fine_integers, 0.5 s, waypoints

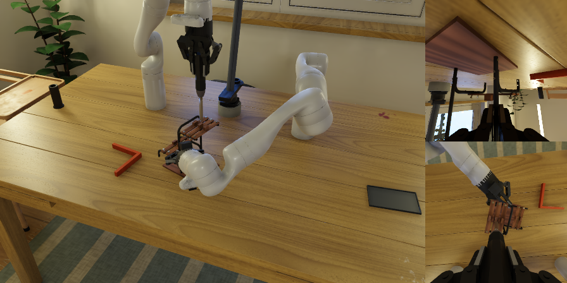R 416 46 384, 0 0 -100, -10 -100 0, 30. L 472 -6 96, -69 -59 -42, 64 -76 1, 6. Camera 1344 449 814, -77 -30 -57, -36 93 -1
41639,4632,38392,-31357,1533,-73,3043,47196,-629,9634,22269,8087,-14258,619

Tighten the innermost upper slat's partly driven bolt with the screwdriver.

36827,4121,37525,-31335,1541,-205,2075,47113,-530,8786,22326,8216,-14280,0
